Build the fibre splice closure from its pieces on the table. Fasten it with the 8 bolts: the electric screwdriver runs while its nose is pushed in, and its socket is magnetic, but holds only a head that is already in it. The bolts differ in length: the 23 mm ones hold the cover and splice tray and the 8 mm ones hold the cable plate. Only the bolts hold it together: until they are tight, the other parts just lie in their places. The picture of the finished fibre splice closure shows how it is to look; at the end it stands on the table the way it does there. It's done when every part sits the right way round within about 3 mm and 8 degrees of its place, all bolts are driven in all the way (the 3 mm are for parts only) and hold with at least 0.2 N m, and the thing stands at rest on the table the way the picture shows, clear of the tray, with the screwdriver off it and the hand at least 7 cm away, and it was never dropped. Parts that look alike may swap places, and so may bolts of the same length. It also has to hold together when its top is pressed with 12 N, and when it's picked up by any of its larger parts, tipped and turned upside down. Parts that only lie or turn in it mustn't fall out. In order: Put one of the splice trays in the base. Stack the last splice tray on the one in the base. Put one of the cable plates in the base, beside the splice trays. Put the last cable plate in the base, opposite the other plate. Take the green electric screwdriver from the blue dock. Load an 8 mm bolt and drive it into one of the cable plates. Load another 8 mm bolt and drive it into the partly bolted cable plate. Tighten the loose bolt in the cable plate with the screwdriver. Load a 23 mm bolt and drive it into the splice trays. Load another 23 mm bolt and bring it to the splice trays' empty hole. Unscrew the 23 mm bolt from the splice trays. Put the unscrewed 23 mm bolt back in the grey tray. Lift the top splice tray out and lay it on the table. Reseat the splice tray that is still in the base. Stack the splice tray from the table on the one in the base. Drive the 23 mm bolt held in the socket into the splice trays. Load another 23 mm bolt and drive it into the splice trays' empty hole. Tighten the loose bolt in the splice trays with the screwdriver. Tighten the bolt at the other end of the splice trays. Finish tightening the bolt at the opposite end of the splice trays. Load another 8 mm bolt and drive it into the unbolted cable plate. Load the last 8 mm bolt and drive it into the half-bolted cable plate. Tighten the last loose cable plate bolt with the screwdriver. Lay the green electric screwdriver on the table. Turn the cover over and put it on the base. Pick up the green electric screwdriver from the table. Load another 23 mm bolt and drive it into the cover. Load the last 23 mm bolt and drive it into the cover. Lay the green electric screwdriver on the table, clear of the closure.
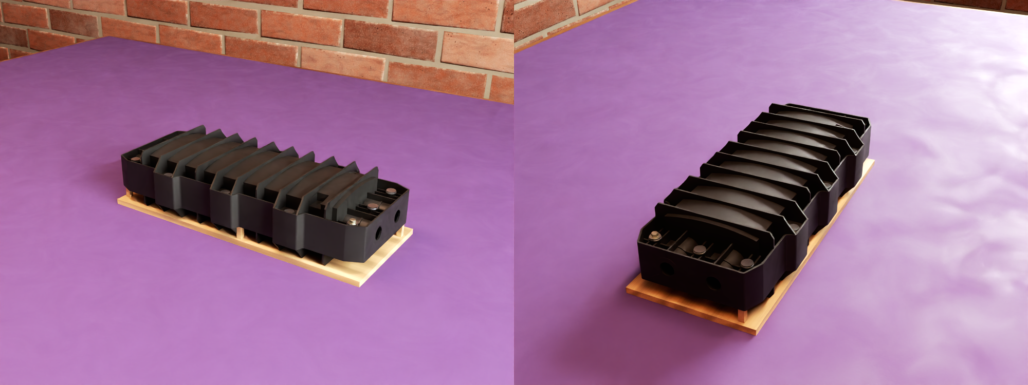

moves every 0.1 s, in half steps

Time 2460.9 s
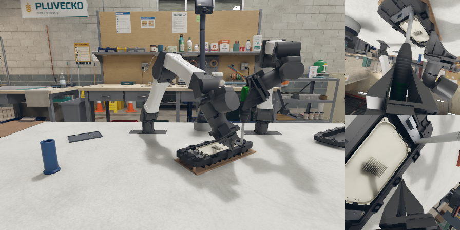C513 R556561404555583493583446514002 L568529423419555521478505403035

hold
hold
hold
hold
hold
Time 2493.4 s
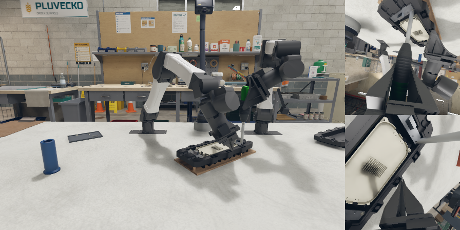C513 R556561404555583493583446514002 L568529423419555521478504403035

hold
hold
hold
hold
hold
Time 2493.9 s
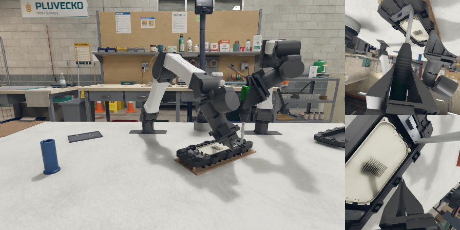C513 R556561404555583493583446514002 L568529423419555521478504403035

hold
hold
hold
hold
hold
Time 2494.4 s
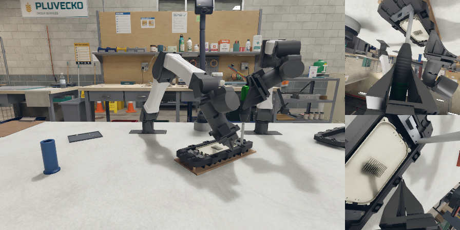C513 R556561404555583493583446514002 L568529423419555521478504403035

hold
hold
hold
hold
hold
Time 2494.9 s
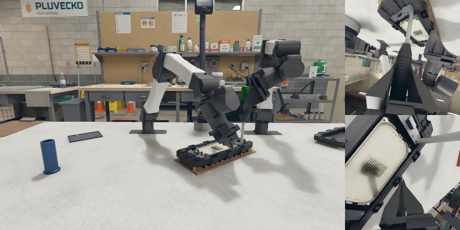C513 R556561404555583493583446514002 L568528423419555521478504403035

hold
hold
hold
hold
hold
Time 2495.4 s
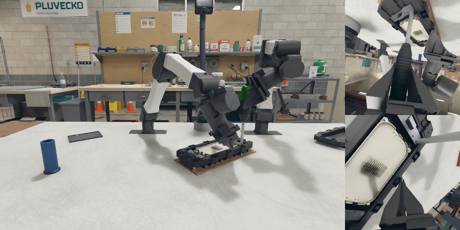C513 R556561404555583493583446514002 L568528423419555521478504403035

hold
L488462502
hold
L490464500
L492474490488500508500
